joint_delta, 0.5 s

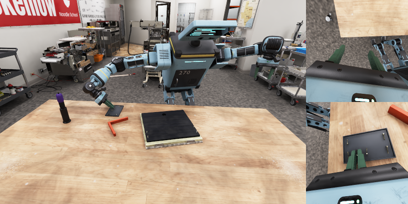R joints -31 75 43 61 -49 95 -125, 251 -651 19, 15 69 -71, 98 -21 0, 6. L joints 156 69 -106 112 -73 101 12, 440 371 257, 0 0 -100, -50 -86 0, 71. Torso joints 350. Base. Camera 1292 -552 594, -87 17 -47, 19 98 1

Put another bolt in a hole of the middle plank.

R484483564530469515535494 B500500500
